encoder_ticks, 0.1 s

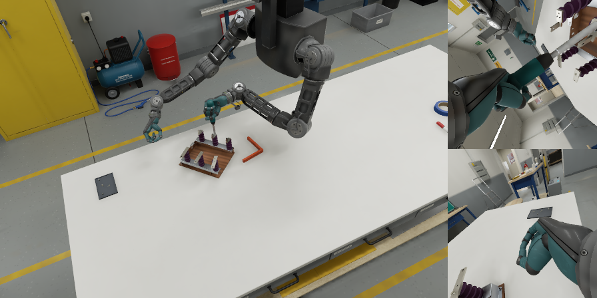R joints 37 19 -20 49 80 -47 2, 700 -190 120, 1 81 -58, 99 -8 -10, 0, tips 18 39 106, 20 50 107, 7 44 70, -10 41 62. L joints 19 11 -67 112 -59 -78 -18, 483 4 291, 76 64 -6, -64 77 2, 0, tips 36 -63 103, 20 -36 71, 6 -35 70, -9 -32 64. Torso joints 427. Base. Camera 1076 1100 1340, -36 -60 -71, -81 58 -8
2466,2264,1823,2607,2963,1519,2071,0,18,39,106,20,50,107,7,44,70,-10,41,62,2266,2178,1287,3324,1378,1161,1844,0,36,-63,103,20,-36,71,6,-35,70,-9,-32,64,427,0,0,2048

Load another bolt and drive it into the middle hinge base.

2468,2262,1823,2603,2964,1519,2069,0,18,40,105,20,49,107,7,44,70,-10,41,62,2269,2181,1289,3326,1378,1163,1838,0,35,-65,102,20,-44,57,5,-46,59,-10,-41,53,427,0,0,2048
